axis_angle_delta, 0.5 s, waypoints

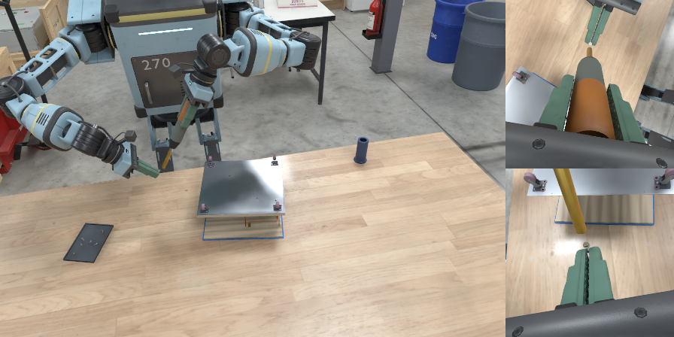R 474 -91 187, -6 70 -71, 100 8 0, 2. L 462 22 349, 5 -49 -87, -98 -17 4, 34. Base. Camera 1445 56 927, -77 12 -62, 18 98 -4

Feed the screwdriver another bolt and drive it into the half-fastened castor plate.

right position: 0.0 0.0 -0.1; rotation: -0.39 0.90 -0.19 0.1; gripper: 0.0
left position: 0.1 -0.6 -0.1; rotation: -0.98 0.03 -0.21 0.1; gripper: 0.1
base: 0.0 0.0 0.0
